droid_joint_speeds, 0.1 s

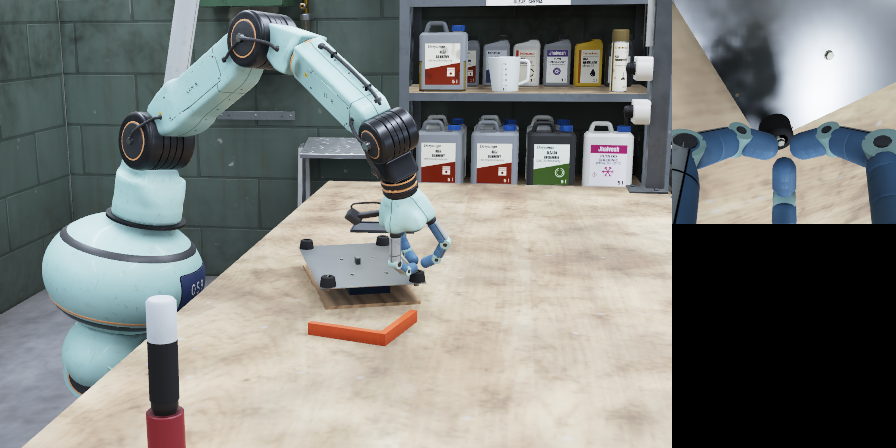R joints 34 41 71 30 64 -109, 530 -267 825, 16 30 -94, 46 82 34, 12, tips 0 -14 132, 12 7 132, -12 7 133. Torso joints 155. Base. Camera 685 -1849 1244, -18 96 -21, 98 18 -1

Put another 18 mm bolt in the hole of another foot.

[0.00, -0.01, -0.01, -0.01, 0.02, 0.01, 0.92, 0.000, 0.000, 0.000, 0.000, 0.000, 0.000, 0.000, 0.000, 0.000, 0.000, 0.000, 0.000, 0.00]
